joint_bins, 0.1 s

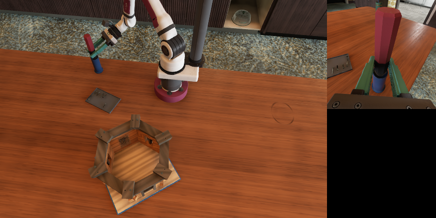R joints 132 41 124 71 75 -5, -74 -407 130, 57 -70 -42, -78 -63 -1, 30. Camera 707 46 936, -53 -6 -85, -12 99 0

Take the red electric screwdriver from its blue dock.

128 122 129 126 128 134 0
